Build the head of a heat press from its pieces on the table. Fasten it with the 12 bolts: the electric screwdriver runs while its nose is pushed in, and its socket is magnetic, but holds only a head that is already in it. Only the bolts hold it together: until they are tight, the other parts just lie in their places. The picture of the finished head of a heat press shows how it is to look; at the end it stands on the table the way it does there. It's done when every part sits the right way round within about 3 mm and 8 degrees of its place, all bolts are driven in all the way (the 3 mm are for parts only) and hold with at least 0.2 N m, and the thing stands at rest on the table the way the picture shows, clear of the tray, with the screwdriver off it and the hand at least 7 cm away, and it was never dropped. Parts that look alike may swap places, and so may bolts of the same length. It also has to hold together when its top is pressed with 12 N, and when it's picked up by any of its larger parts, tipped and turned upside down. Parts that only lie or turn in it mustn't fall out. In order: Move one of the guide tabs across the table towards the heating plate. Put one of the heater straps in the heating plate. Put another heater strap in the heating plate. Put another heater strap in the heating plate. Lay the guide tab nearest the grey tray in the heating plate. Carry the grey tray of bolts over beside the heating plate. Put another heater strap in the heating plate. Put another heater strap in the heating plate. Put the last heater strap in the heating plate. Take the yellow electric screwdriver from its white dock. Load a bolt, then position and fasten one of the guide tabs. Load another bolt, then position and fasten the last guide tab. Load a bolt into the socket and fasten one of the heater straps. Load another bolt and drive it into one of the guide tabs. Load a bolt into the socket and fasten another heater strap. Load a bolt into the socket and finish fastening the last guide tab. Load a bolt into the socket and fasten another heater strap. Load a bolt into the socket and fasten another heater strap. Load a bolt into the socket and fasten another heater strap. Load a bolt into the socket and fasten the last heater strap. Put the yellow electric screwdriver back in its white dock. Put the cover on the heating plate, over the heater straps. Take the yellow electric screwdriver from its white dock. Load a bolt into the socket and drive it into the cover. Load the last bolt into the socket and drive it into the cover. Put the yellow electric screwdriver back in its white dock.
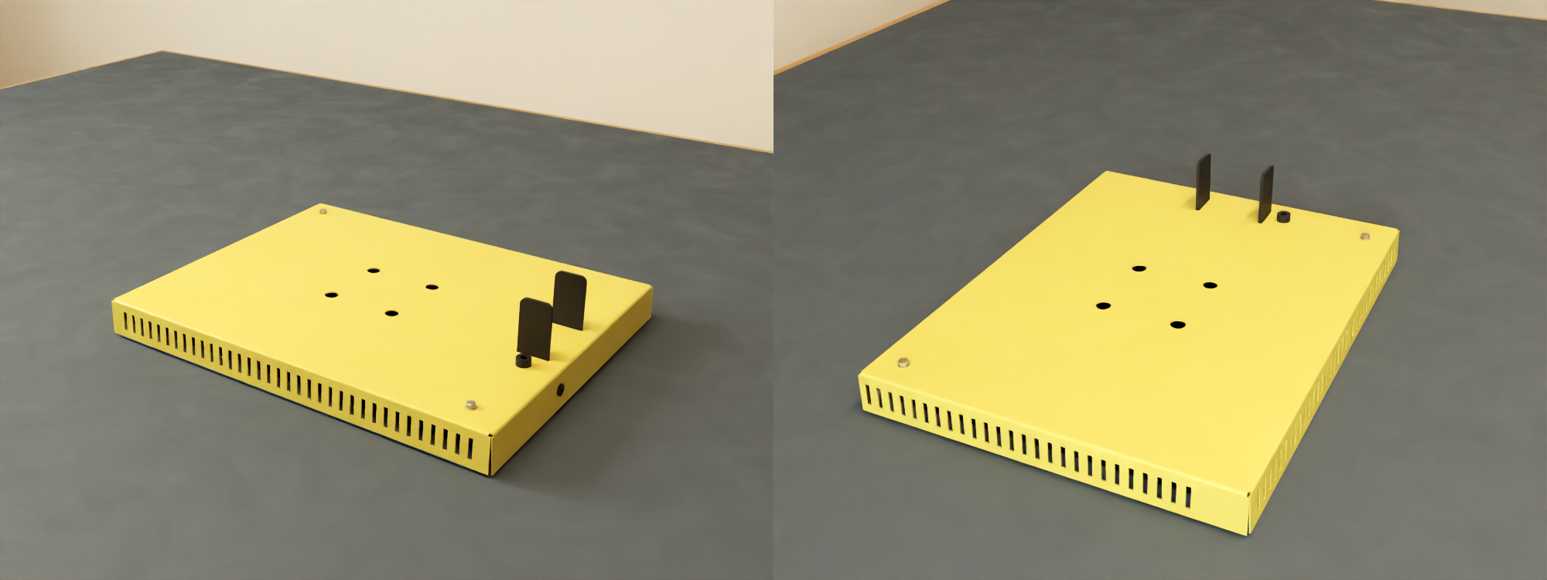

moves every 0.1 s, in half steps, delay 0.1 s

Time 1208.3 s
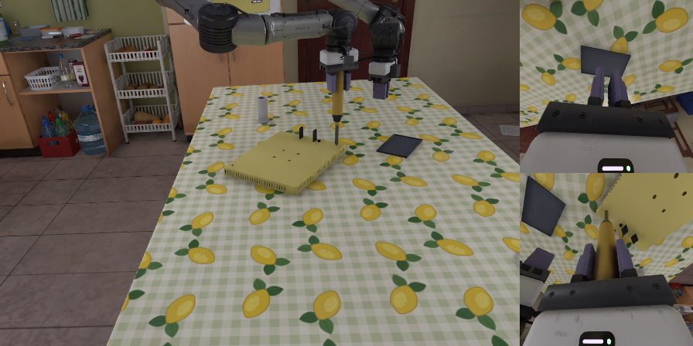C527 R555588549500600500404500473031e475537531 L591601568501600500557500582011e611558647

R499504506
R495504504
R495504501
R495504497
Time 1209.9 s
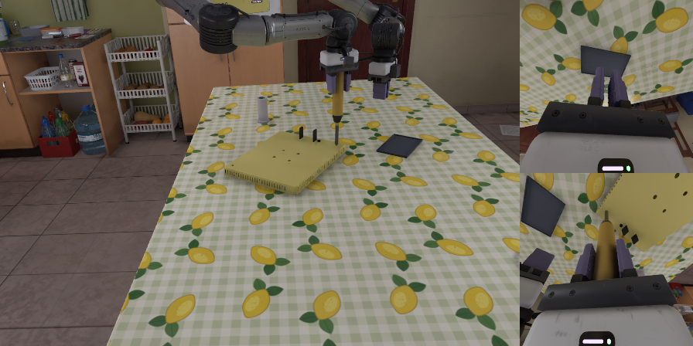C527 R555588550500600500404500473031e476537531 L591601568501600500557500582011e611558647

hold
hold
hold
hold
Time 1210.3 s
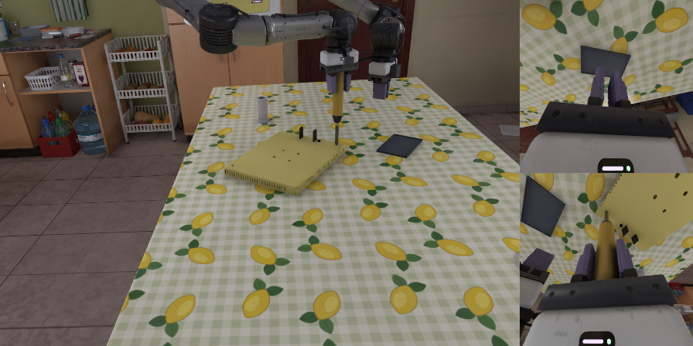C527 R555588550500600500404500473031e476537531 L591601568501600500557500582011e611558647

hold
hold
hold
hold
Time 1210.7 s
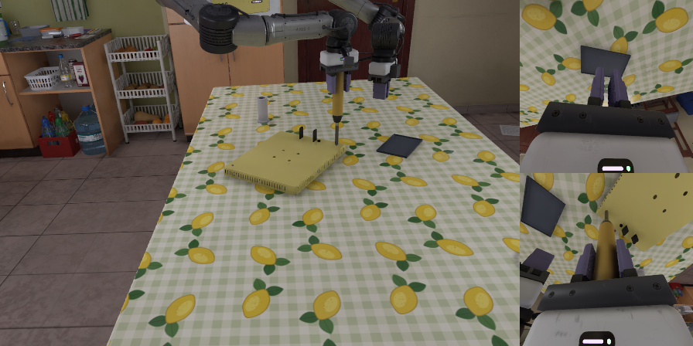C527 R555589550500600500404500473031e476537531 L591601568501600500557500582011e611558647

hold
hold
hold
hold
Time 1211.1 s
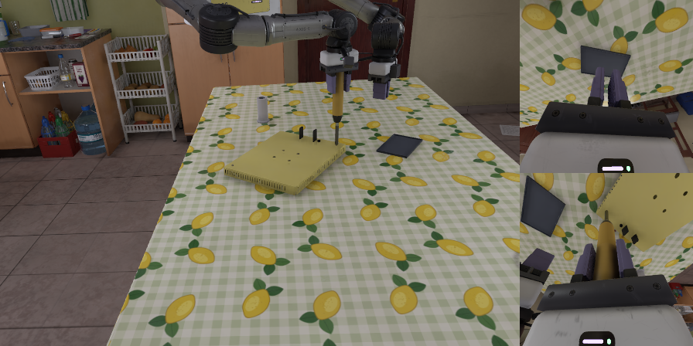C527 R555589550500600500404500473031e476537531 L591601568501600500557500582011e611558647

hold
hold
hold
hold
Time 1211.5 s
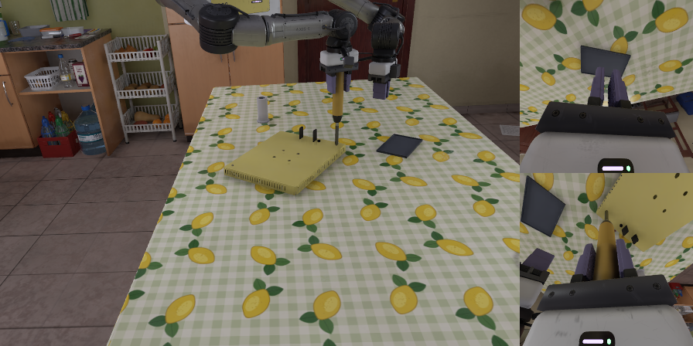C527 R555589550500600500404500473031e476537531 L591601568501600500557500582011e611558647

hold
hold
hold
hold
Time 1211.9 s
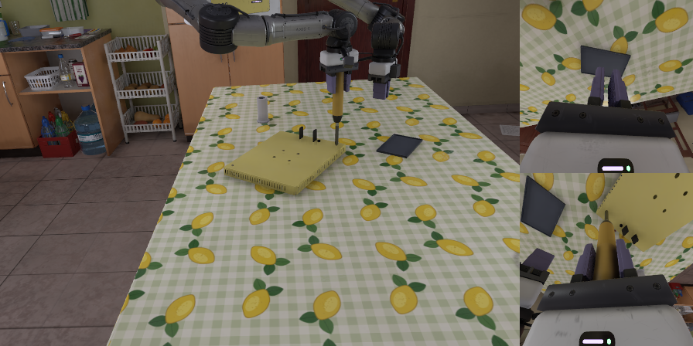C527 R555588550500600500404500473031e476537531 L591601568501600500557500582011e611558647

hold
R497506501
R496508502
R496510502
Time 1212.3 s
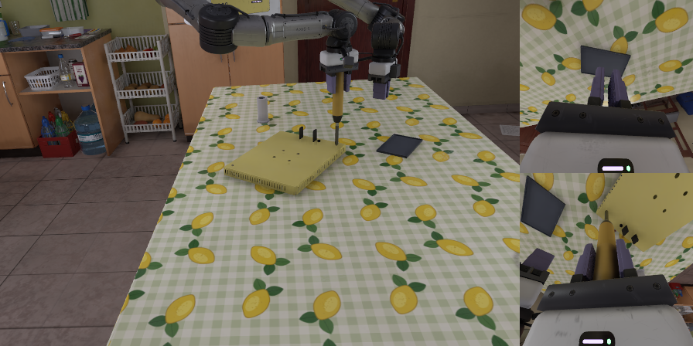C527 R555589550500600500404500473031e476537531 L591601568501600500557500582011e611558647

R498510503
R498510503
R498510503
hold
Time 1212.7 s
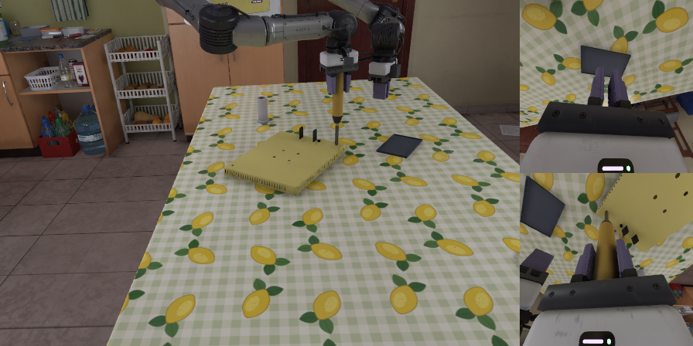C527 R555589550500600499404500473031e476538531 L591601568501600500557500582011e611558647

R496510502
hold
hold
R496510502
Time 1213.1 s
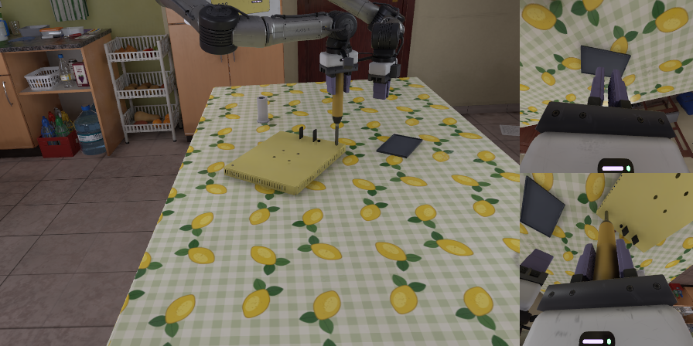C527 R555589550500600499404500473031e476538531 L591601568501600500557500582011e611558647

hold
hold
R498510503
hold
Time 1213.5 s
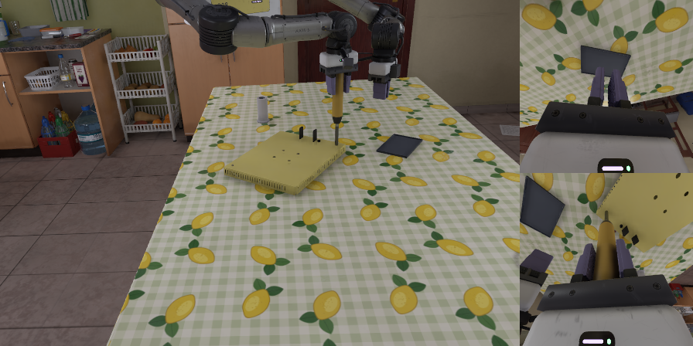C527 R555589550500600499404500473031e476538531 L591601568501600500557500582011e611558647

R498510503
hold
R496510502
hold
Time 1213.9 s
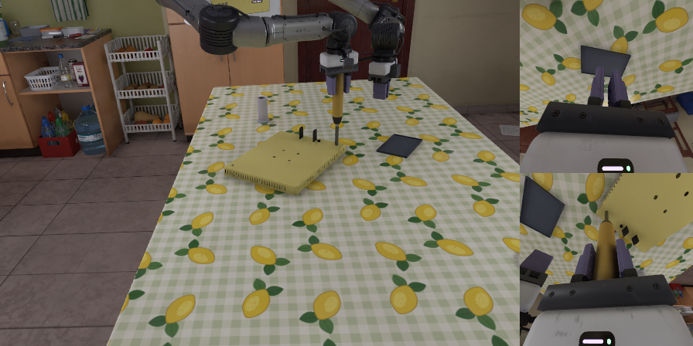C527 R555590550500600499404500473031e476538532 L591601568501600500557500582011e611558647

R496512502
hold
hold
hold
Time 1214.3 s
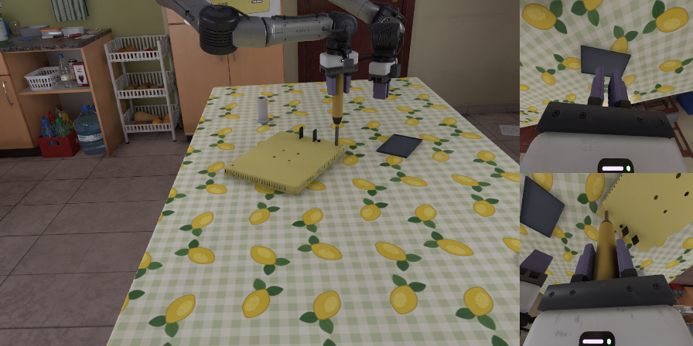C527 R555590550500600500404500473031e476538532 L591601568501600500557500582011e611558647

hold
hold
hold
hold
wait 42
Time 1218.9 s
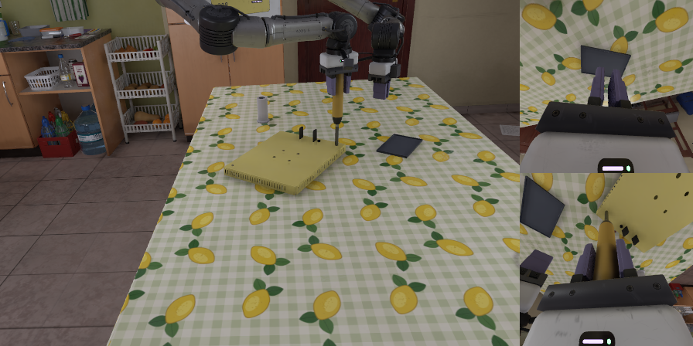C527 R555590550500600499404500473031e476538532 L591601568501600500557500582011e611558647

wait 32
R496510502
R498502503
R498492503
R499478502
R496468502
R495462504
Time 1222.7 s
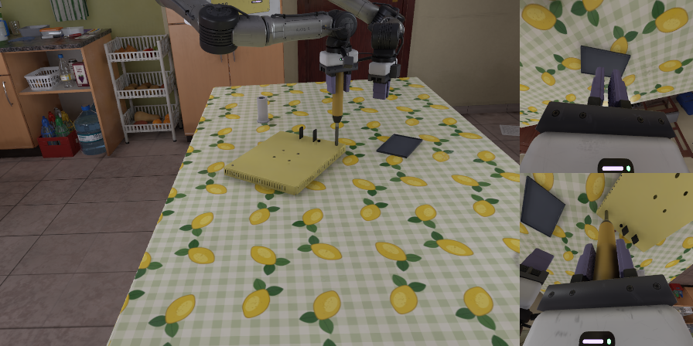C527 R555589550500600499404500473031e476537531 L591601568501600500557500582011e611558647

R491470506
R481478516e488486488
R466480529
R449476542
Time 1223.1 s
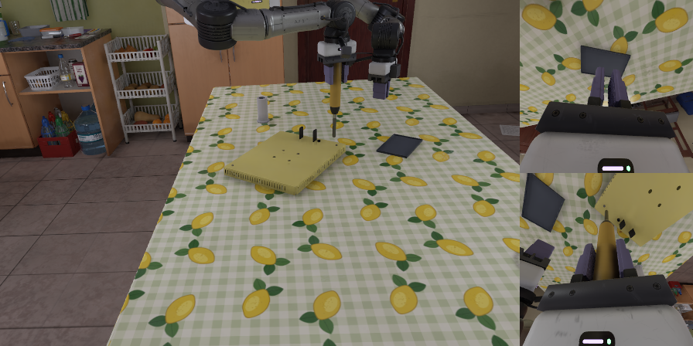C527 R553582552499600500404499473031e475534529 L591601568501600500557500582011e611558647

R438468552
R428464561
R423462566
R423464566
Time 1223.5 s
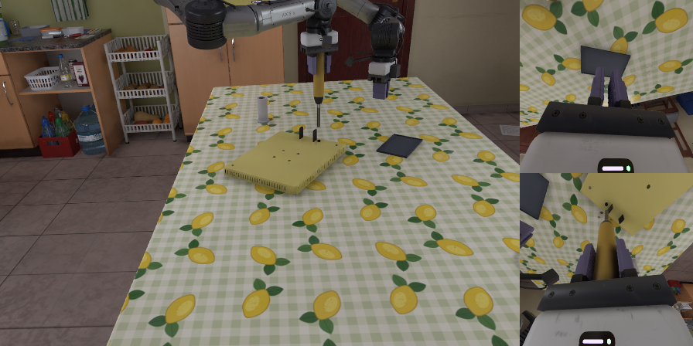C527 R542577561500600500404500473031e468533526 L591601568501600500557500582011e611558647

R430468561
R441474551
R455480540
R469486528
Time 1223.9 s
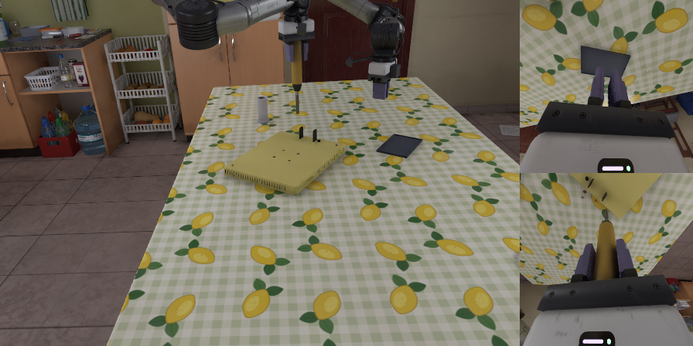C527 R526570575500600500404500473031e464533524 L591601568501600500557500582011e611558647

R482490515
hold
R499496502
hold
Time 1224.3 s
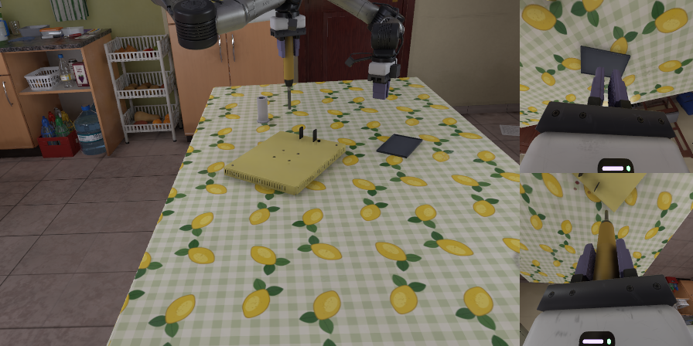C527 R521568578499600500404499473031e463533523 L591601568501600500557500582011e611558647

hold
hold
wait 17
B495503495
B485508487
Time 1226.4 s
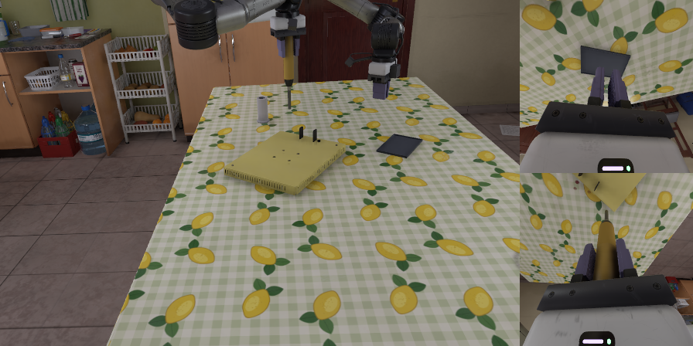C527 R521568579499600500404499473031e463533523 L591601568501600500558500582011e611558647

B473514476
B462520467
B453524459
B445525453
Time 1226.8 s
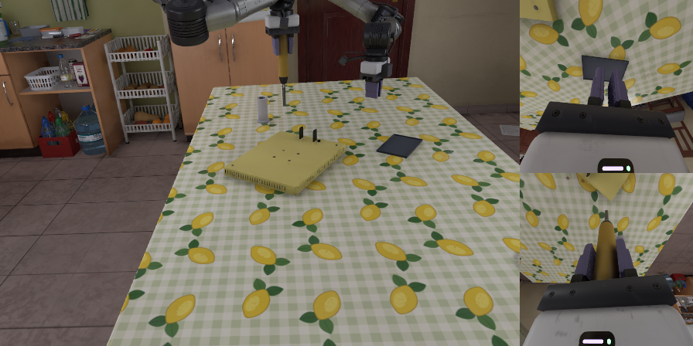C527 R517568587499600500402499479031e456533535 L586601572501600500562500578011e611558650

B441525450
B439523449
B440520451
L500498500498500499500 B444517455
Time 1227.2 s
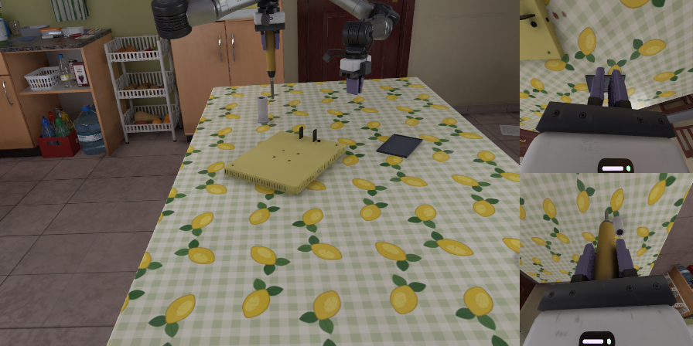C527 R508568608499600500400499493031e440533565 L574601583501600500573499569011e610558657

B452513460
B461508468
L500500493 B473505478
B486502489
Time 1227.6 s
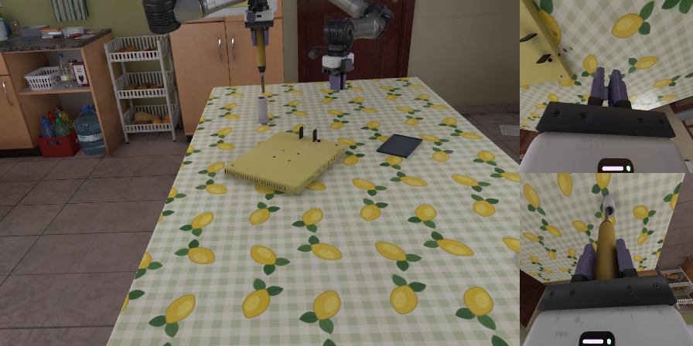C527 R499568627499600500400499504031e427533592 L562601595501600499580499559011e606558663

hold
hold
hold
hold
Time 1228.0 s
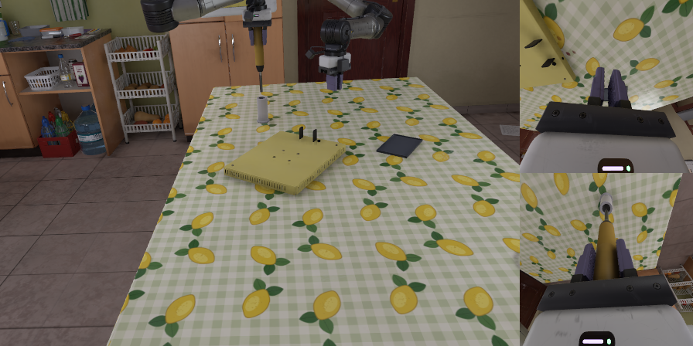C527 R497568629499600500400499506031e424533597 L559601596501600499582500558011e605558664

hold
hold
hold
hold
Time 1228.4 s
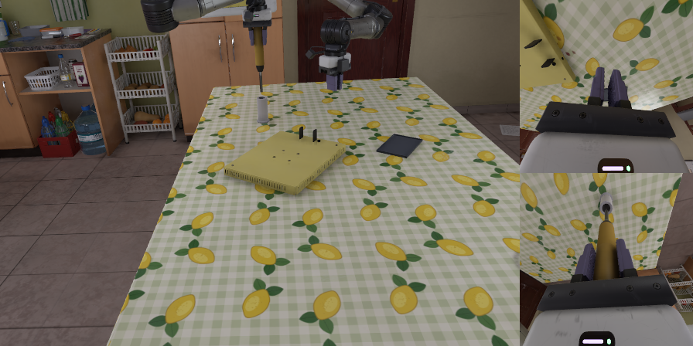C527 R497568629499600500400499506031e424533596 L559601596501600499582500558011e605558664

hold
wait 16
R500500500
R500504500
R499510497
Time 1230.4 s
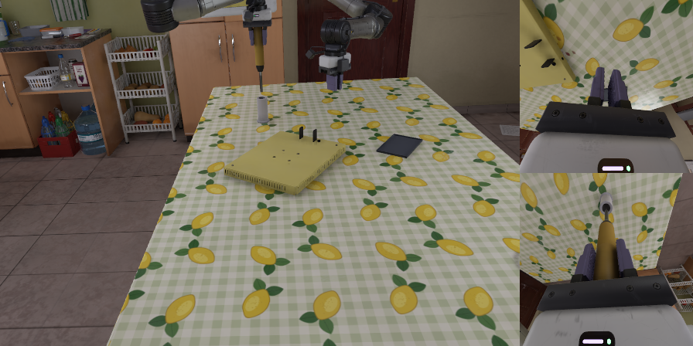C527 R497568629499600500400499506031e424533597 L559601596501600499582500558011e605558664

R500522496
R500532496
R498544499
R500552500
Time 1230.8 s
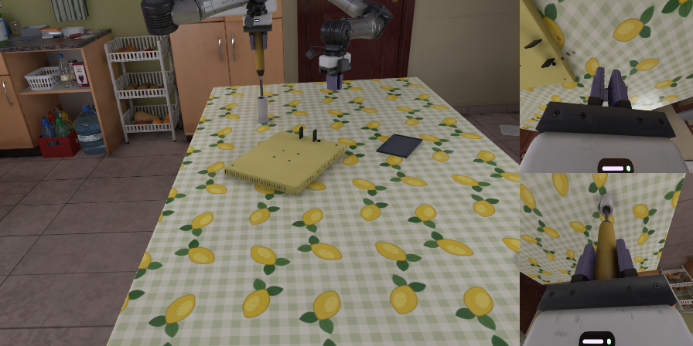C527 R497572629499600500400499506031e424535597 L559601596501600499582500558011e605558664

R500560500
R503560499
R502552501
R500540500
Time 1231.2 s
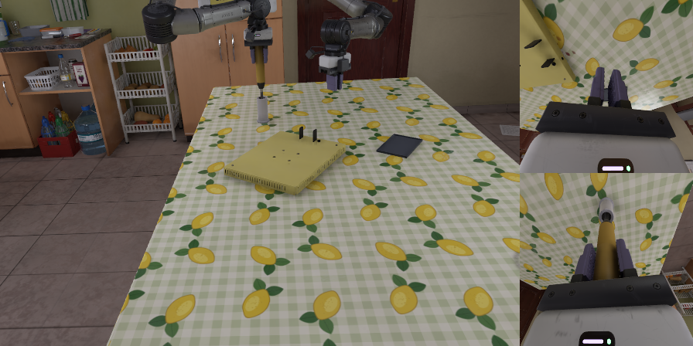C527 R498585629499600500400499506031e422542599 L559601596501600499582500558011e605558664

R500526500
R498520499
R498518499
R498518499
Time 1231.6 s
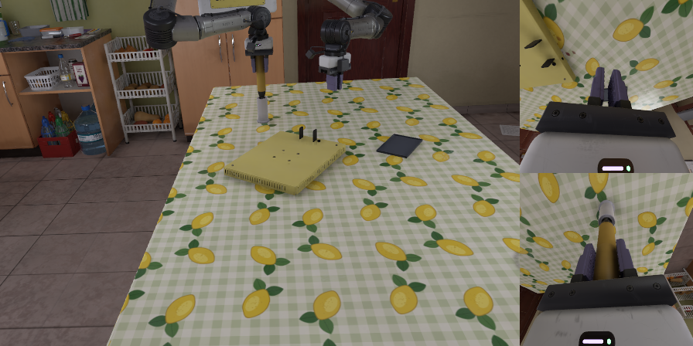C527 R498592629499600500400499506031e422545601 L559601596501600499582500558011e605558664

R500512500
R500506500
hold
hold
hold
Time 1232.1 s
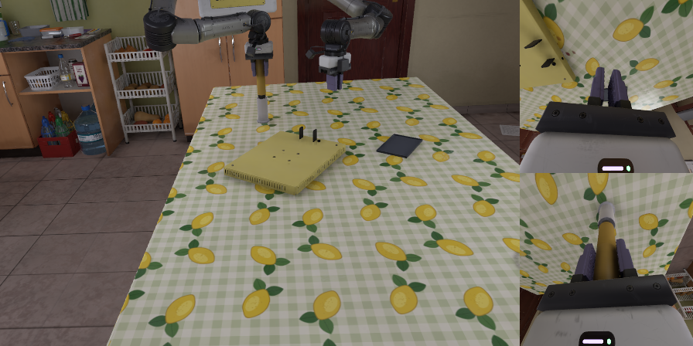C527 R497595629500600500400500506031e421547601 L559601596501600499582500558011e605558664

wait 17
R500504500500500500519
hold
hold
hold
hold
hold
hold
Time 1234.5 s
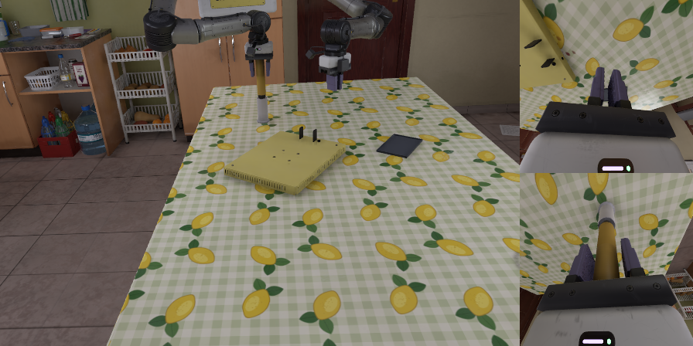C527 R497595629500600500400500506048e421547601 L560601596501600499582500558011e605558664

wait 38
R500496500
R499488502
R499470502
R500454500
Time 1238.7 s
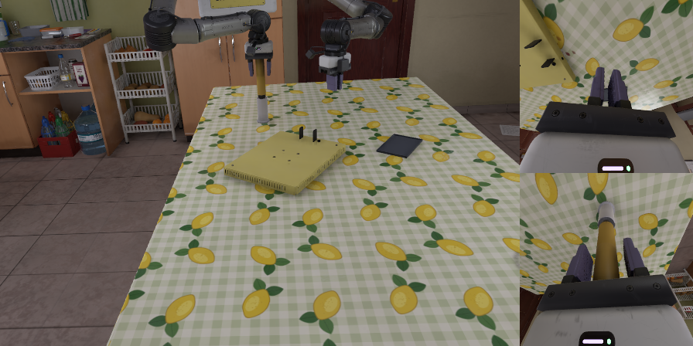C527 R497594629499600500400499506050e421547601 L559601596501600499582500558011e605558664

R501438498
R500426500
R501428503
R499438502
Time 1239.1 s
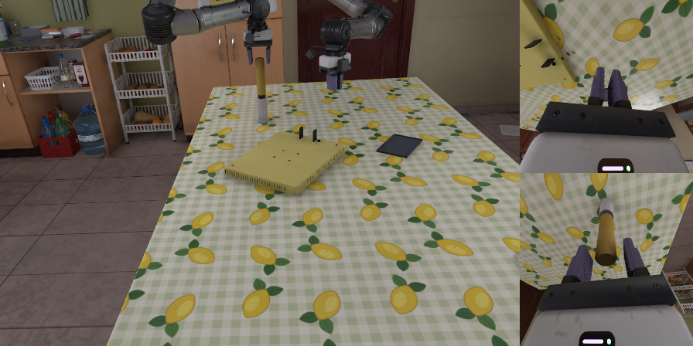C527 R497582629500600500400500506050e422540599 L559601596501600499582500558011e605558664

R500456500
R501472498
R502486501
hold
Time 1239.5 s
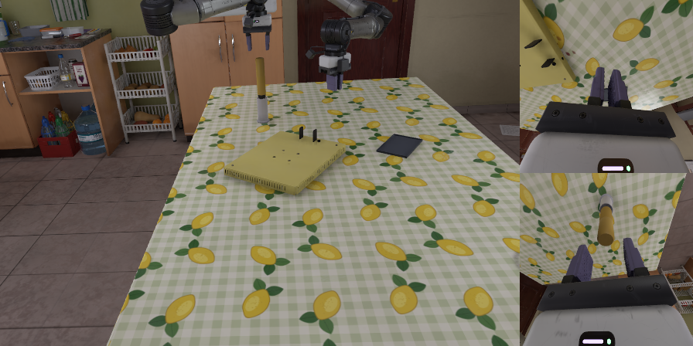C527 R497572629500600500400500506050e423535597 L559601596501600499582500558011e605558664

R500500500
hold
hold
hold
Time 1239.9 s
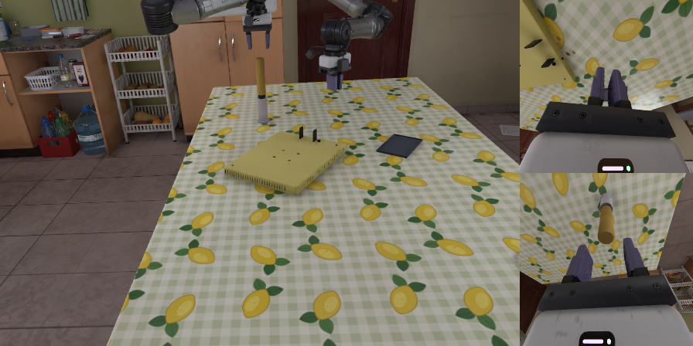C527 R497571629500600500400500506050e424534597 L559601596501600499582500558011e605558664

hold
hold
hold
hold
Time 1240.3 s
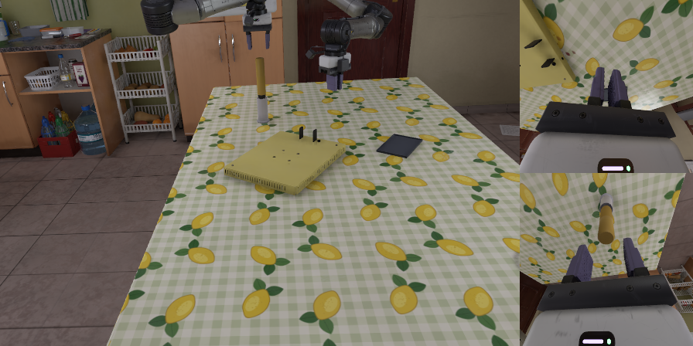C527 R497571629500600500400500506050e424534597 L559601596501600499582500558011e605558664

hold
hold
hold
hold
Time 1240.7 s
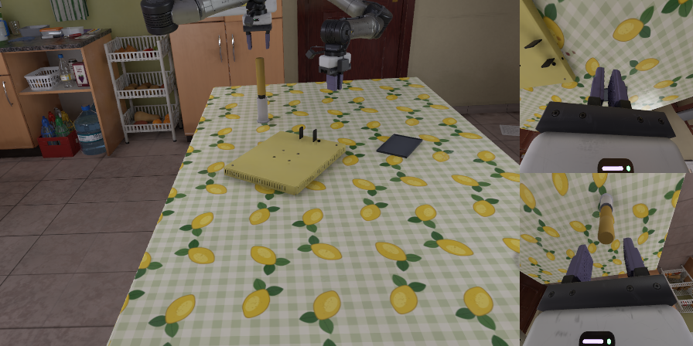C527 R497571629500600500400500506050e424534597 L559601596501600499582500558011e605558664

done
